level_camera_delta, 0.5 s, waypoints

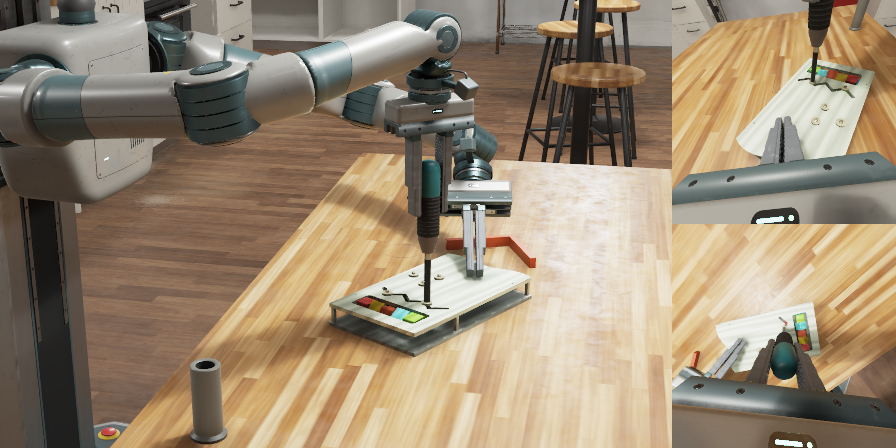R 135 520 1629, 0 100 0, -90 0 -43, 35. L 224 665 1738, -6 61 -79, -100 0 7, 4. Base. Camera 720, 0 32 95, 100 1 0

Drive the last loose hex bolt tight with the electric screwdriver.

R501493500500500500465 L500504500501500500503 B500500500
